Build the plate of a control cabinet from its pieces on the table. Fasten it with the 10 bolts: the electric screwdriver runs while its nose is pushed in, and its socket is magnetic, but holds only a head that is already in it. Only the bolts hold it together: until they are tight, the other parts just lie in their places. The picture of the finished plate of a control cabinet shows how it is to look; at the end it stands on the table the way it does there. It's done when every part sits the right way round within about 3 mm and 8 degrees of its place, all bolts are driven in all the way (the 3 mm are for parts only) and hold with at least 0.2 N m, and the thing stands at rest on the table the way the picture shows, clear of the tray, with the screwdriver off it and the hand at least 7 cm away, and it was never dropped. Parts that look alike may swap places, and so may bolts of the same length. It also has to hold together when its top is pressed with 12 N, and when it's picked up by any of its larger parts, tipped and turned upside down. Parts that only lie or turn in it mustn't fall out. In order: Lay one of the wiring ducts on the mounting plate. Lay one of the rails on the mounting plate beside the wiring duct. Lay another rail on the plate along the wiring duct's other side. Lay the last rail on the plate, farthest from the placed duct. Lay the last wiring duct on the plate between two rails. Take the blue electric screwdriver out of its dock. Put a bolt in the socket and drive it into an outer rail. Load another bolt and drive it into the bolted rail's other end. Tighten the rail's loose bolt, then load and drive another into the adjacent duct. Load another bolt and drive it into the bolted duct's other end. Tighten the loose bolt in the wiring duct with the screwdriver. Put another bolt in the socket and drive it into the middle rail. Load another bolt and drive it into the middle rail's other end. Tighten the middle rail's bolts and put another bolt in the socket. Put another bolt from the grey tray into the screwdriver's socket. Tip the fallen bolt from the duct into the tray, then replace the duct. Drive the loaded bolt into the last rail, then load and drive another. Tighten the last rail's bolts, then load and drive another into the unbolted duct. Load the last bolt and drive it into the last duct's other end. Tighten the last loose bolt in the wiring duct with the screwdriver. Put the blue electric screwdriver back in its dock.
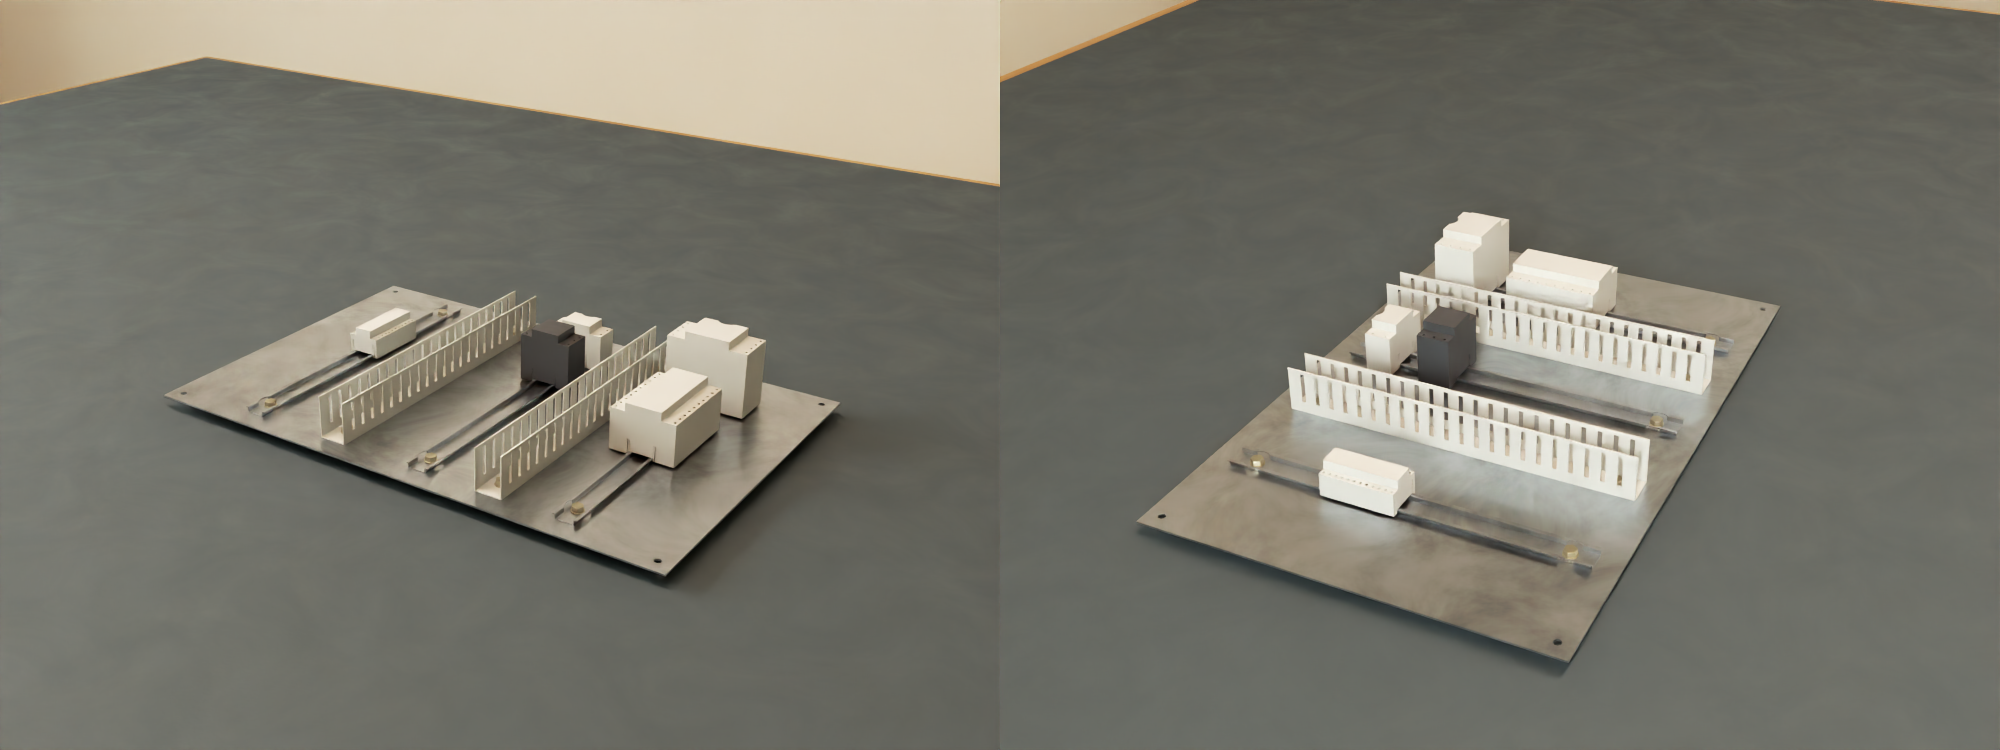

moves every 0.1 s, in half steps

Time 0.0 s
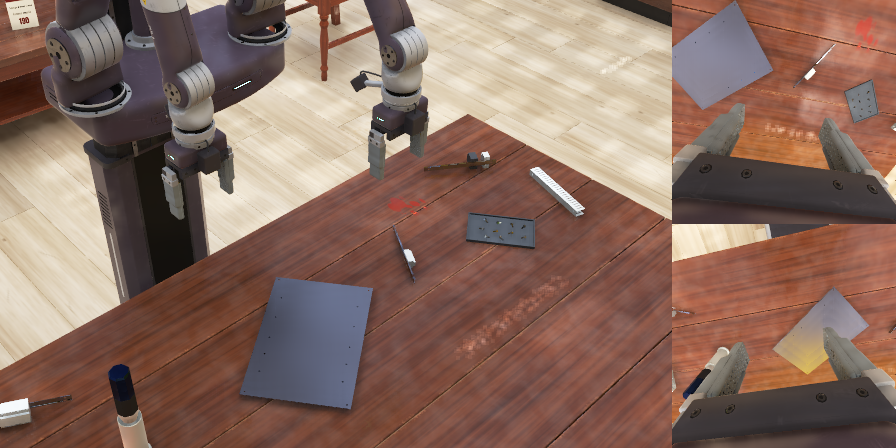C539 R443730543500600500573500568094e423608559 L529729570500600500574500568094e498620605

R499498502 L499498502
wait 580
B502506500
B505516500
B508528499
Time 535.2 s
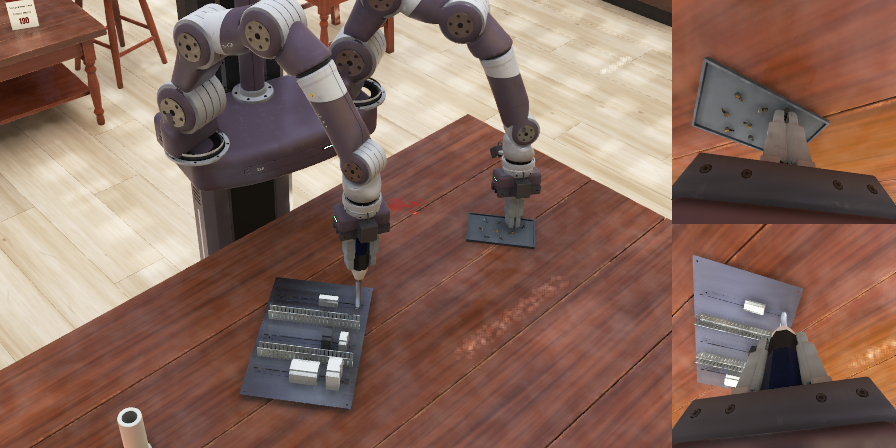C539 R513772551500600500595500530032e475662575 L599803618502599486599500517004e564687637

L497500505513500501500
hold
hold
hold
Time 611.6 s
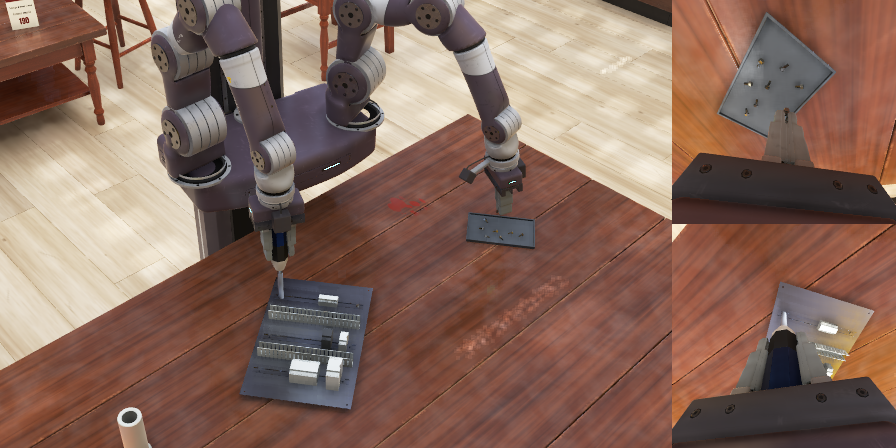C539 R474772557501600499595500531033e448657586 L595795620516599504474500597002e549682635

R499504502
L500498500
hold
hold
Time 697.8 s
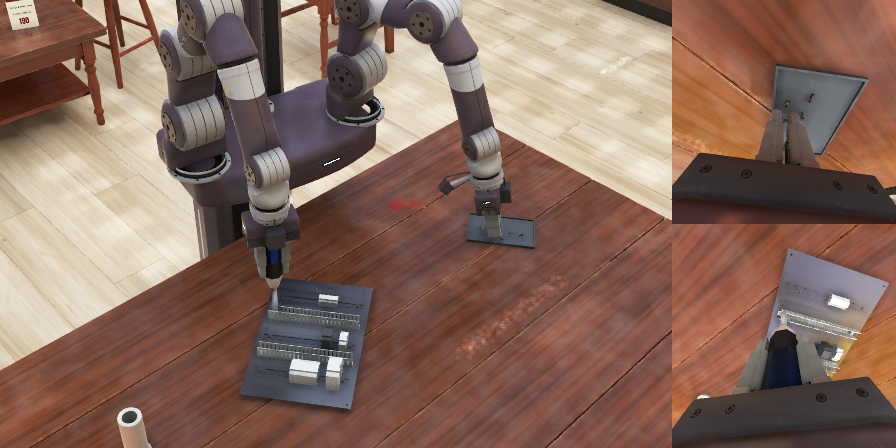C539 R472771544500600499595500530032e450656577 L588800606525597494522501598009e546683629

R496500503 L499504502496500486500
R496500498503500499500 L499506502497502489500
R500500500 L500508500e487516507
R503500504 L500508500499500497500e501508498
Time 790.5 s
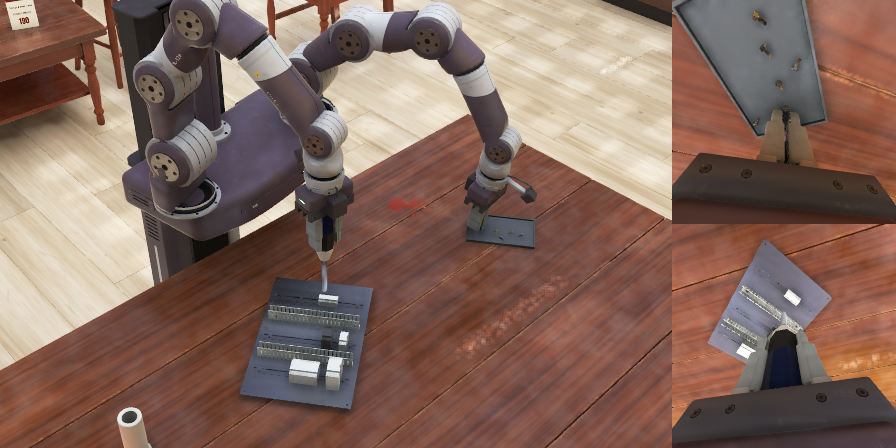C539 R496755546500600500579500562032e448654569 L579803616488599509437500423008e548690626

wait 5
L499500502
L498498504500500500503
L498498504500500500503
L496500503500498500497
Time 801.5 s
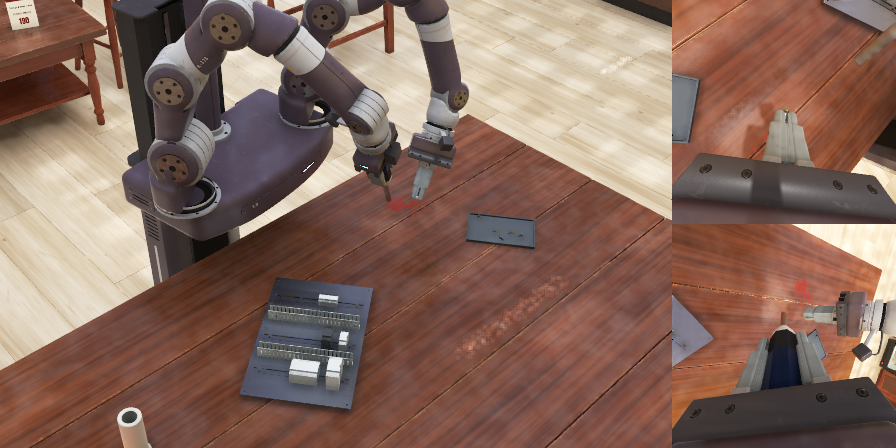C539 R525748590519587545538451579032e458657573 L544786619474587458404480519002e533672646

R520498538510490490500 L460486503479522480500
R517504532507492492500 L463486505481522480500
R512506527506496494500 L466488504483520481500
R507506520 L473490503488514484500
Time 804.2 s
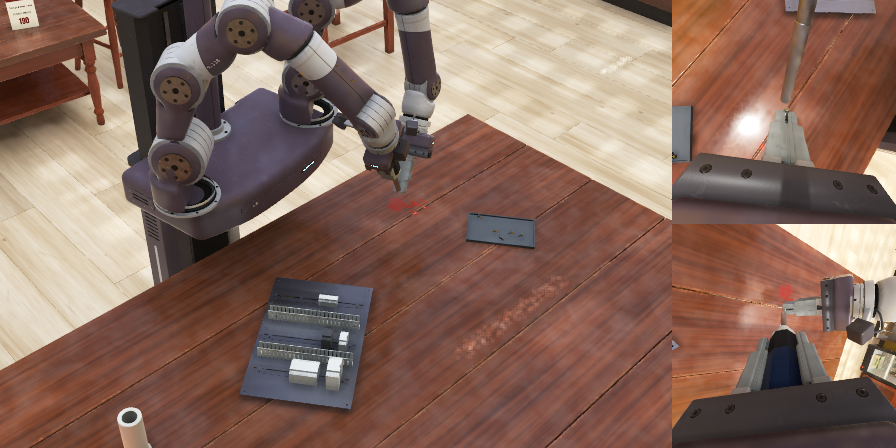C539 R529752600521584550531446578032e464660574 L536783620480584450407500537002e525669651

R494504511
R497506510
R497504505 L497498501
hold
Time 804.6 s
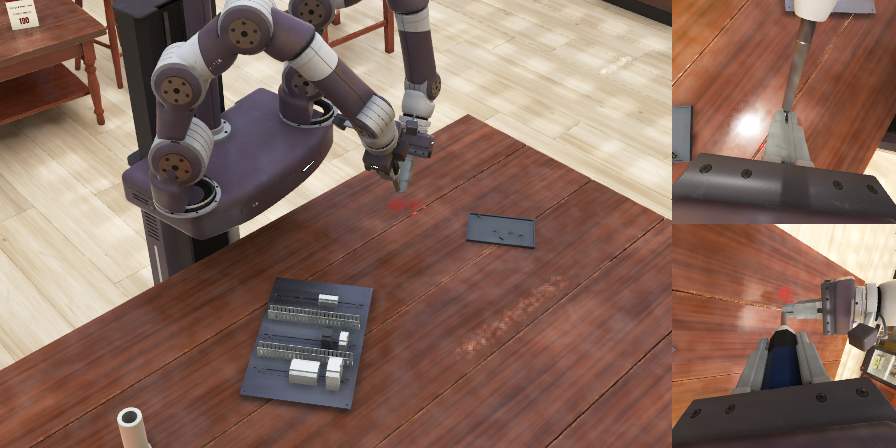C539 R529753601521584550531445578032e464660575 L536783620480584450407500537002e525669651

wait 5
R497498501
hold
R499498502
R498500504
R498502504
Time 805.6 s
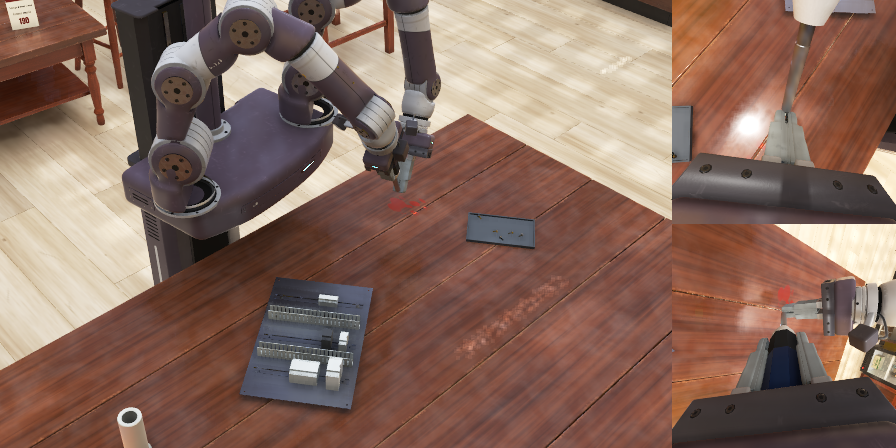C539 R529754602521584550531445578032e465660575 L536783620480584450407500537002e525669651

R498502504
R499504506
R498506508
R498506508
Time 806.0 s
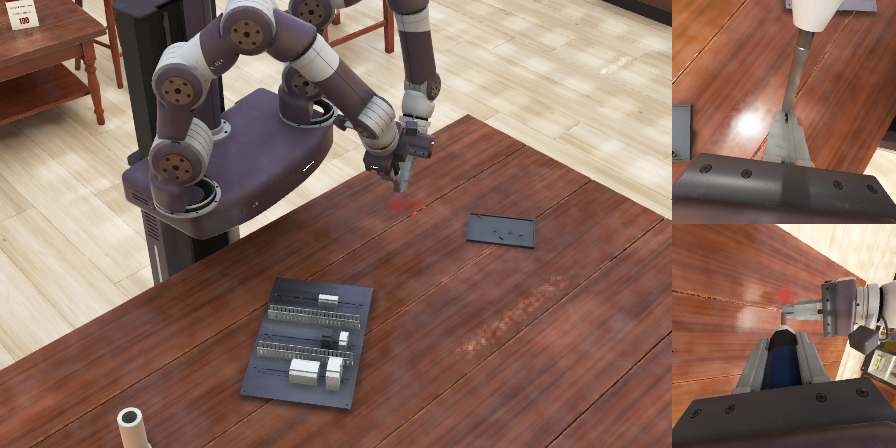C539 R529754602521584550531446578032e465661576 L536783621481584450407500537002e525669651

R499506506
R500506504
hold
R498502504
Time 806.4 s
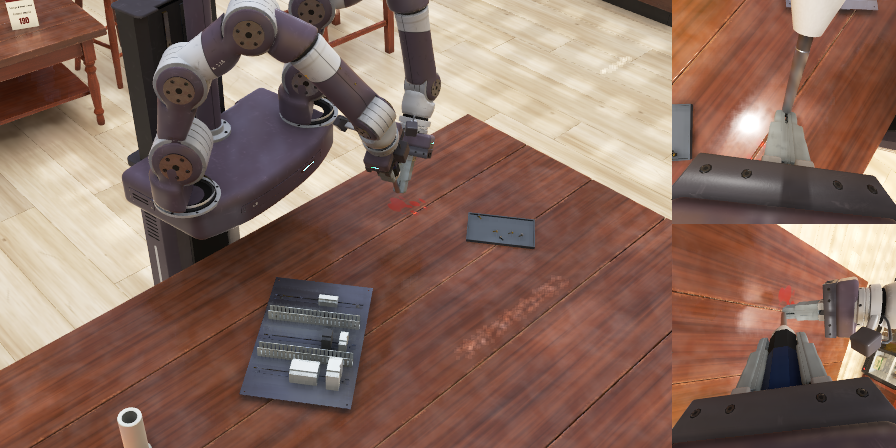C539 R530755603520584550531446578032e466661576 L536783621481585450407500537002e525669651

R496498503
R496496500
R496494500
R497494501
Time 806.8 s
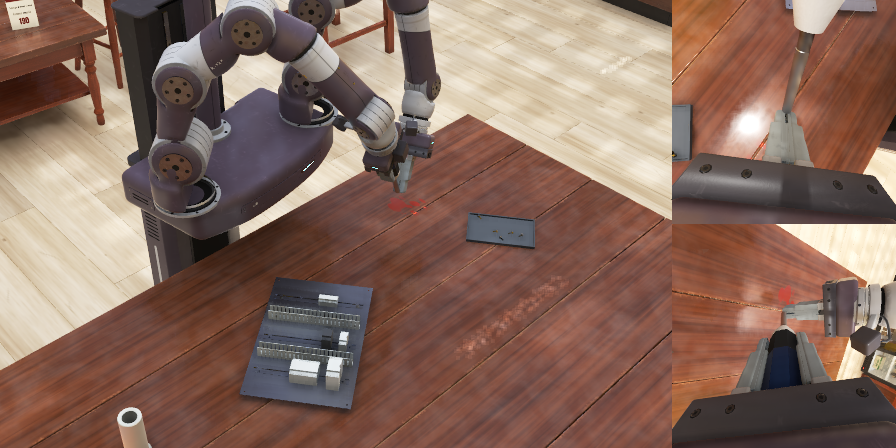C539 R529755602521584550531446578032e465661576 L536783621480584450407500537001e525669651

R497494501
hold
hold
hold
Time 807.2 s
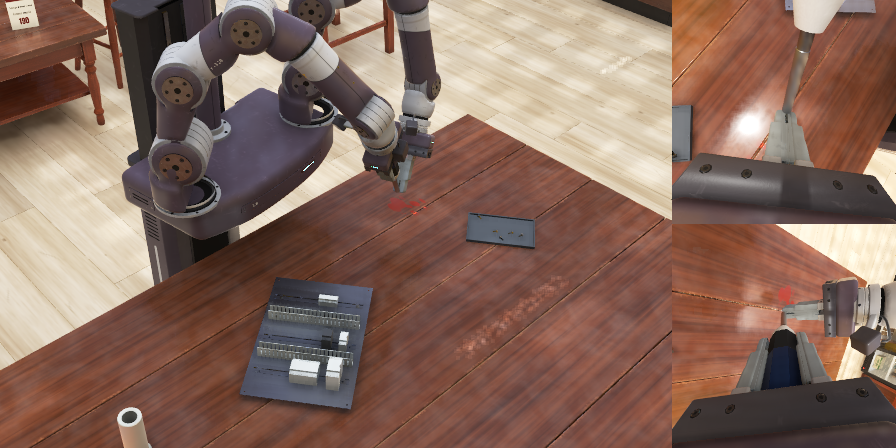C539 R529754602521584550531446578032e465661576 L536783620480584450407500537001e525668651

hold
hold
hold
hold
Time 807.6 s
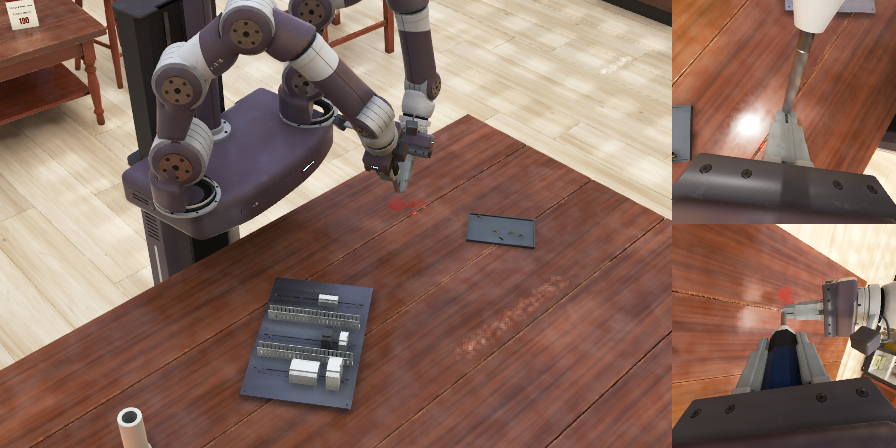C539 R529754602521584550531446578032e465661576 L536783620480584450407500537001e525668651

hold
R498496499
hold
R498494499
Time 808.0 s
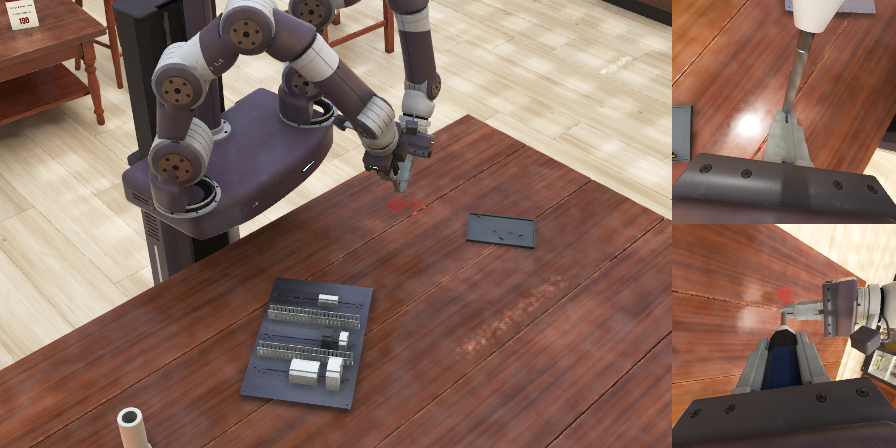C539 R529754602520584550531446578032e465661575 L536783620480584450407500537001e525668651

hold
hold
hold
hold
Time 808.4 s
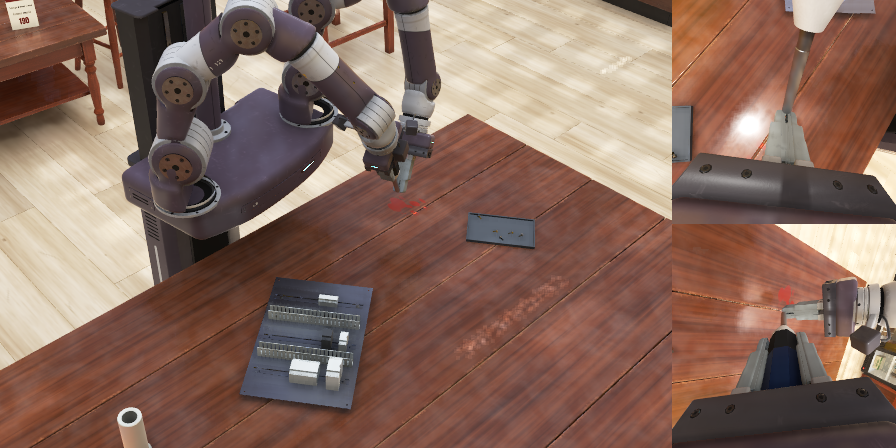C539 R529754602520584550531446578032e465661575 L536783620480584449407500537001e525668651

hold
hold
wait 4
L498500499500500500514
L498500499500500500511
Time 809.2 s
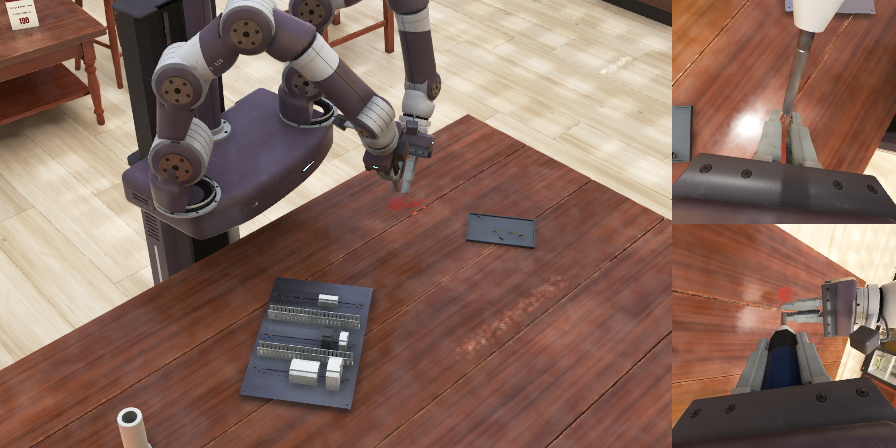C539 R529754602521584550531446578032e465661575 L536783620480584449407500537012e525669651

hold
hold
R495494497 L497500501
R494488494 L496504503
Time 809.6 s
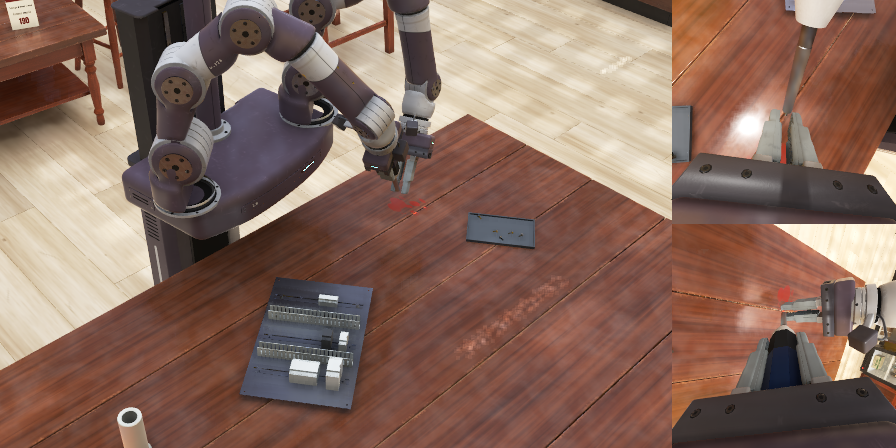C539 R529754602521584550531445578032e465660575 L536783620480584449407500537013e526669651

R490484485 L500508504499504497500
R480480471496502500500 L505510507500508496500
R466482454490502501500 L508510507498514492500
R451490436486502501500 L510506503498522487500
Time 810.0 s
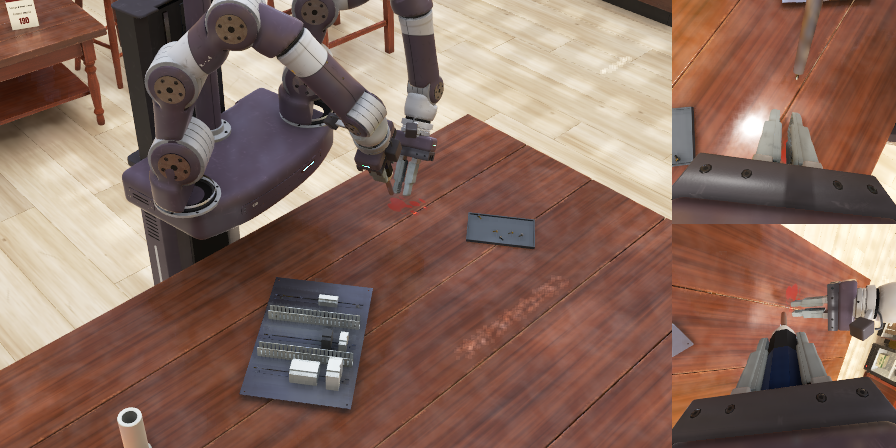C539 R525751596521585548532448579032e460658574 L537785622480584450409503542013e528671651

R438500422480502503500 L510504499497528485500
R428506415477502504500 L514502496495532484500
R426508411477502505500 L514502496494534483500
R426510411476502507500 L514500496496536482500
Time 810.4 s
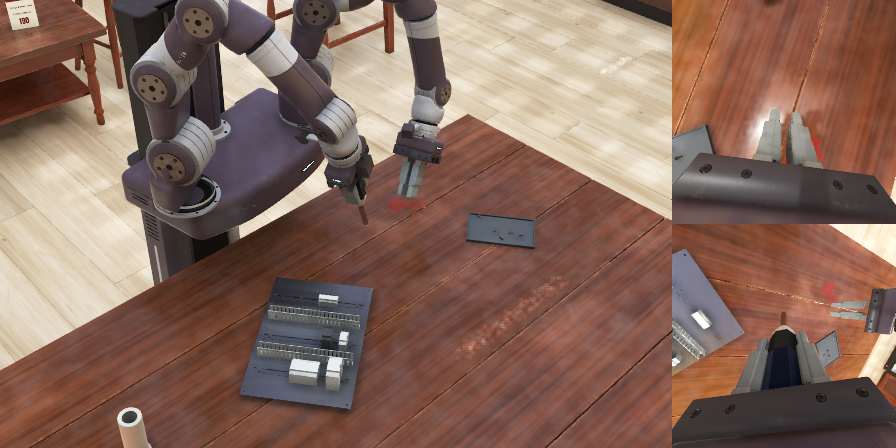C539 R510752577519593533534462586032e449654572 L541787621478585452425516564013e529672650

R426510411477502508500e467482493 L512500495496534482500
R425508413479500509500 L511502497495534484500
R425508413478500511500 L513502498494534483500
R425510413478500511500e478490495 L514504496494534483500
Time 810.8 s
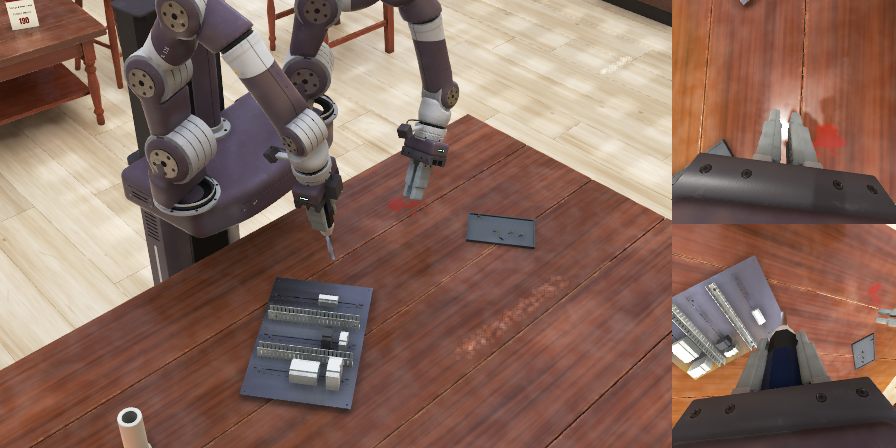C539 R496754561515597520536476590032e442651571 L543787620476586455443526578013e531673649

R425508413478500511500 L514502496495534484500e499508493
R425508413480500512500e489494492 L514502496495536484500
R425508416482500513500 L513502498495536484500
R429510418483500514500 L514500496495534484500
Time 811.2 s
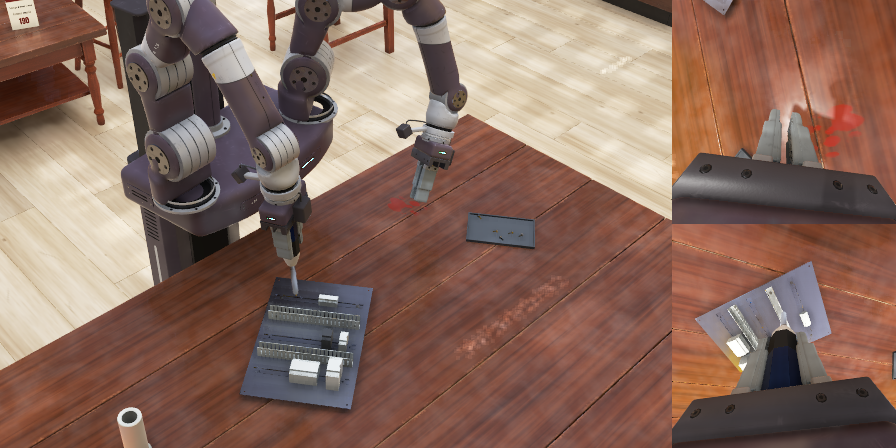C539 R479757540507600506538492592032e439650569 L547788619475587458472535589013e532674647

R437520431486500513500 L514502496494534485500
R454526450490498510500 L515500497494534485500
R471534470 L514502499495534484503
R486538488496500503500 L513502498495534484500
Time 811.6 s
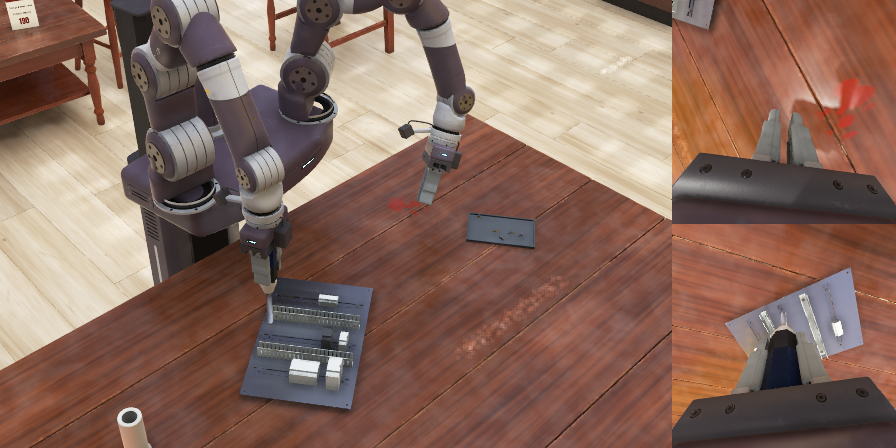C539 R471763531501600501537499593032e441651564 L550789619475589461500540592016e533676646

R494536499 L513502498494536485500
R497524501 L514502499494536485496
R497512501 L514502499494536485500
L513502498494536485500
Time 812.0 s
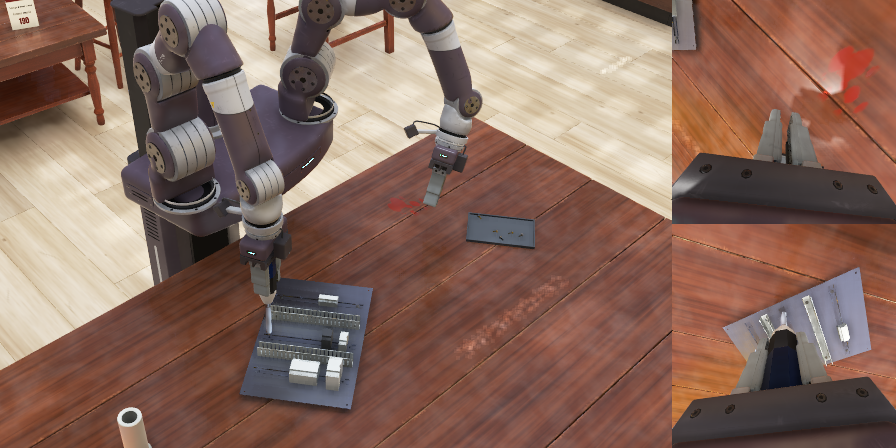C539 R470768531501600500537500593032e444654561 L553789618474590464528542586012e534677645

R497498501 L511502497494536485500
L513500498494534485500
L514500499494534485500
L515500497495536488500
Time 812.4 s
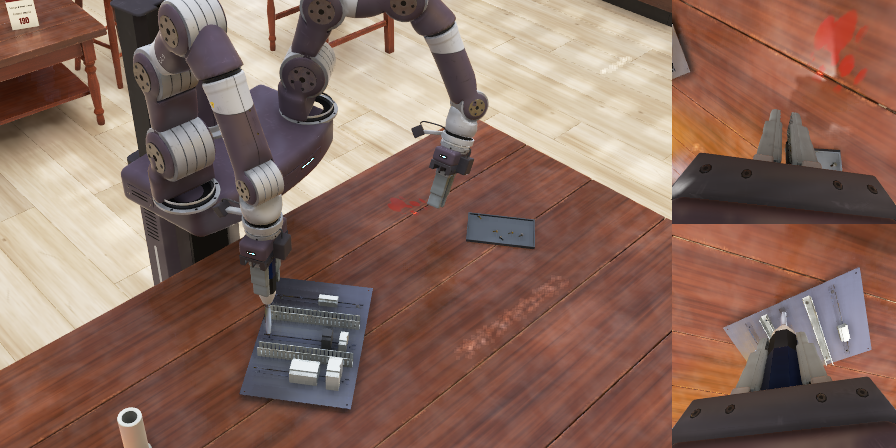C539 R470769531501600500537500593032e444654560 L556790617474591468553542574012e535678643

L514502496495536488503
L513502498496536486500
L513500498494536485495
L513500498493536487500
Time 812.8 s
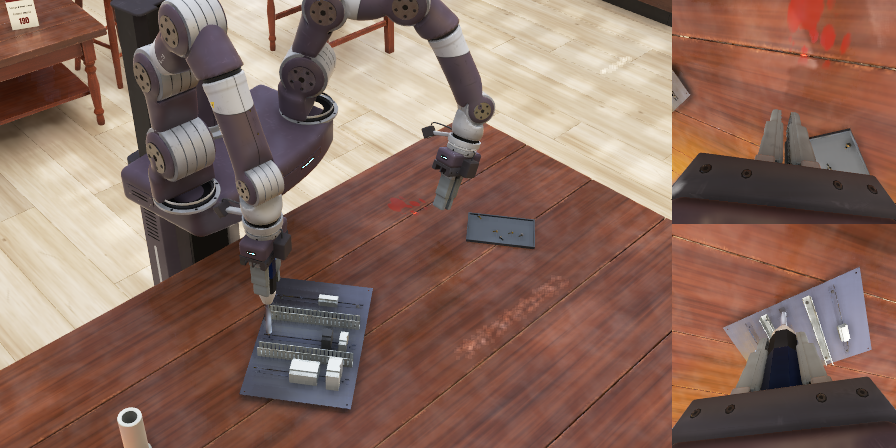C539 R470769531501600500537500593032e444654560 L559790616474592471575538555010e536680642

L514500499495536488500
L514502499495536488500
L514502496495536488500
L514502496495536488500
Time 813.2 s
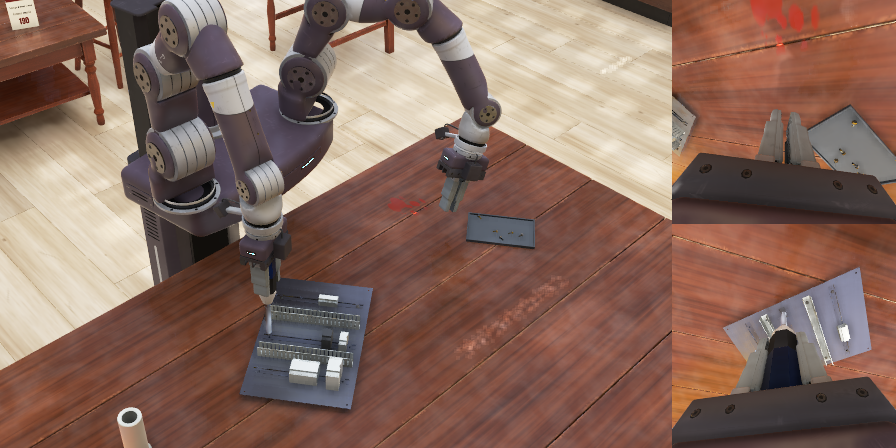C539 R470769531501600500537500593032e444654560 L563791615475593475589533531010e537681640

L514500496495536488500
L513500498495536488500
L514502499497536489500
L513502498497536489500
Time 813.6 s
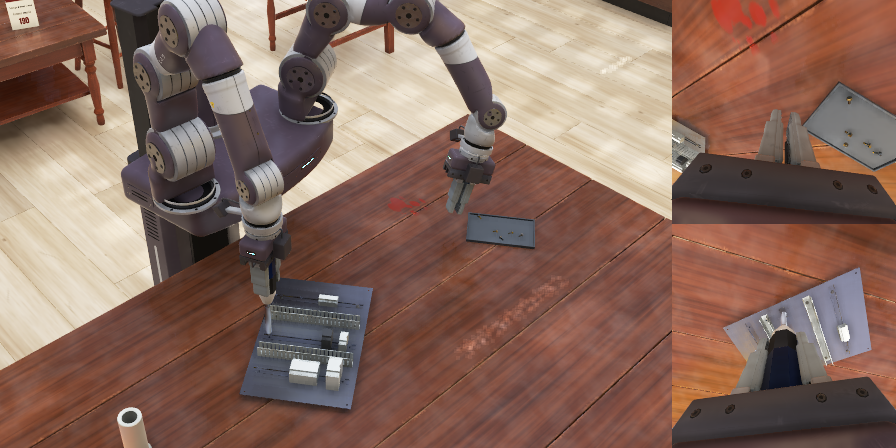C539 R470768531501600500537500593032e444654560 L566792615476595479596526505010e538683639

L513502498497538489500
L513502498497538489500
L515502497497536489500
L516500495497536489500
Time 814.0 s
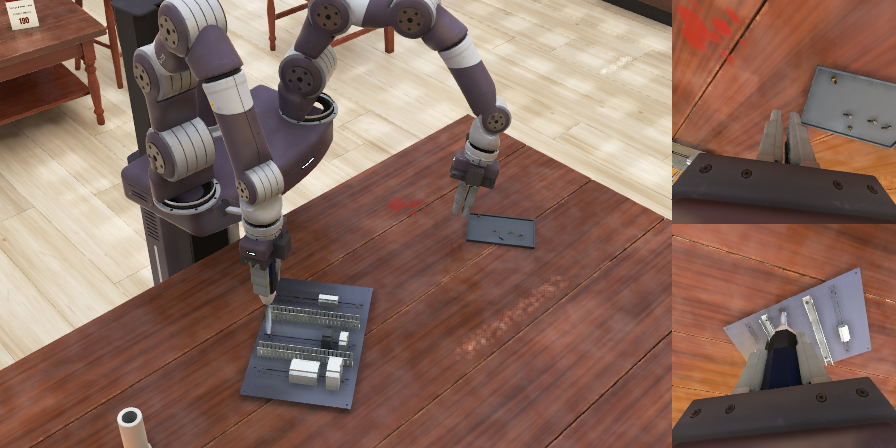C539 R470768531501600500537500593032e444654560 L569792614478596483596518478010e539684637

L515500497496538491500
L515500497496538491500
L517500498497536489500
L515500497497536489500
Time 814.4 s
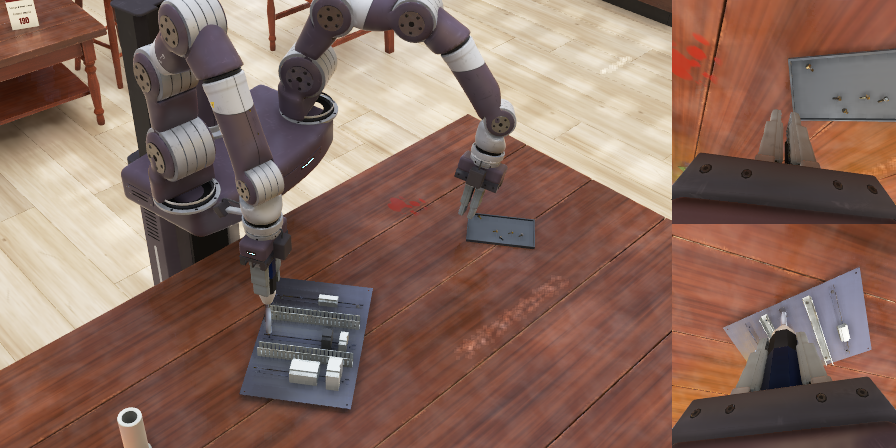C539 R470768531501600500537500593032e444654560 L573793613480597487587511452010e540686635

L514502499498538492500
L514502499498538492500
L515502497498538492500
L515502497498538492500
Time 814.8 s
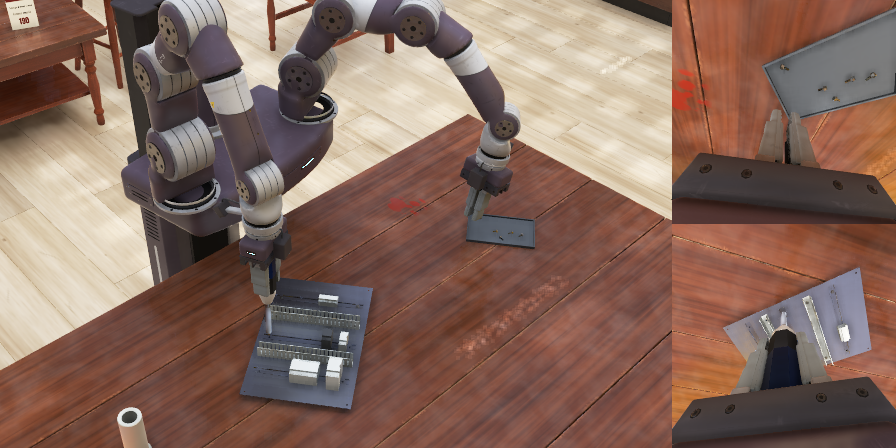C539 R470768531501600500537500593032e444654560 L576793612482598490570506429010e541687634

L515502497498536492500
L514500499499536490500
L514500499499538490500
L514500499499538493500
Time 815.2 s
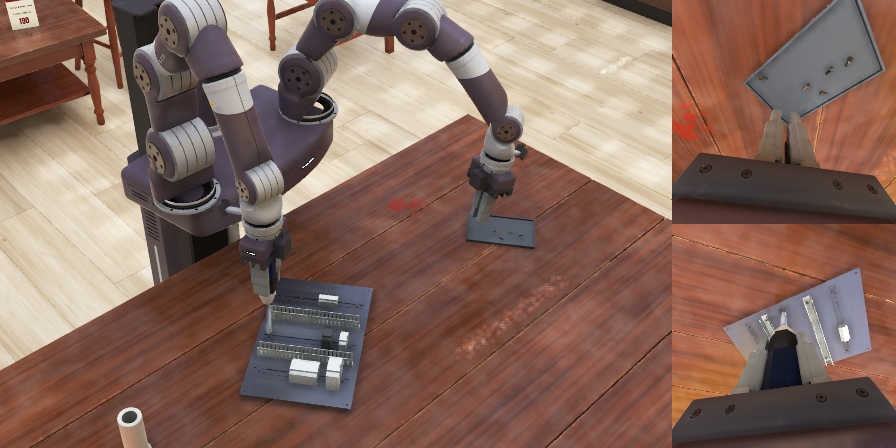C539 R470768531501600500537500593032e444654560 L580794612486599494548501412010e542688633

L515500497499538493500
L517502498499538493500
L515502497499536493500
L513506498501534494500
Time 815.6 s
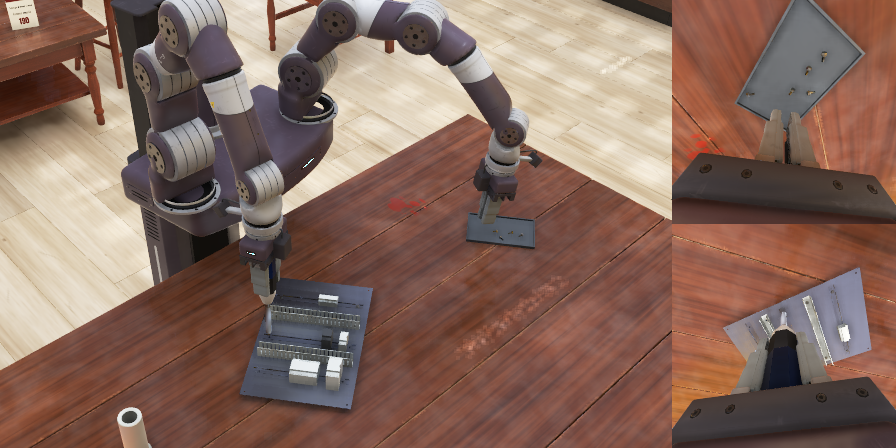C539 R470769531501600500537500593032e444654560 L583795611489599497522500403010e543690631

L513512498501528494500
L508520498500520496500
L503522499499512497500
L500518500
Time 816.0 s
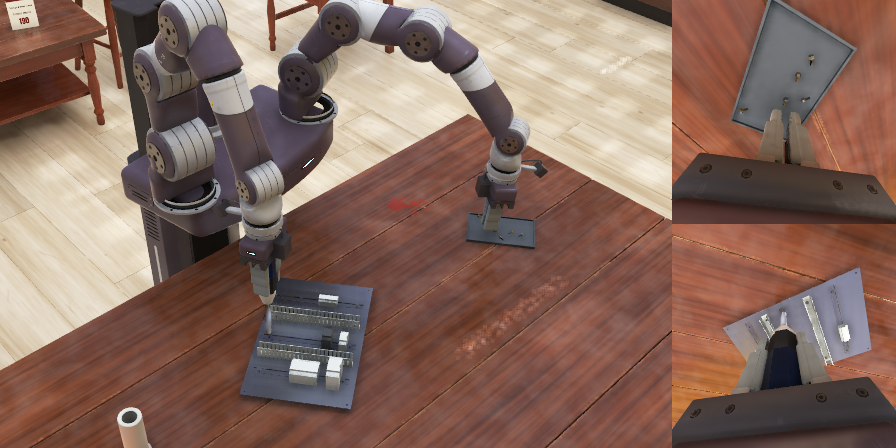C539 R470769531501600500537500593032e444654560 L585799611492600499509500400010e544693630

L499512502
L497504501500500500500
hold
hold
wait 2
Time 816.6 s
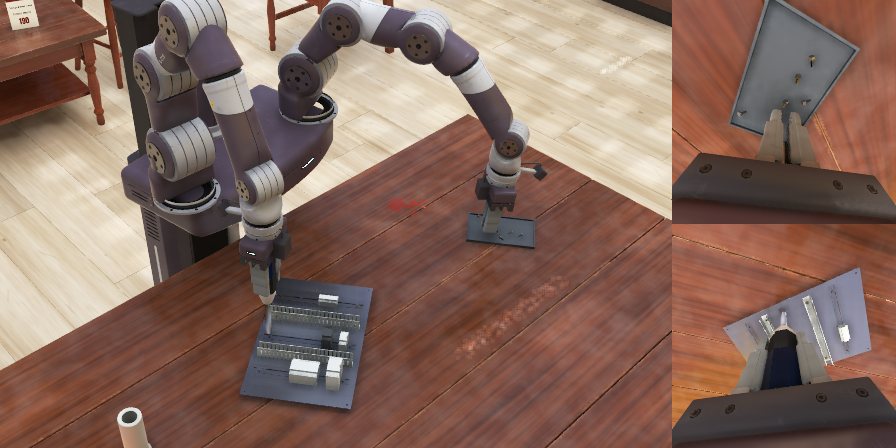C539 R470769531501600500537500593032e444654560 L585800611492600499509500400010e544694629

hold
hold
hold
hold
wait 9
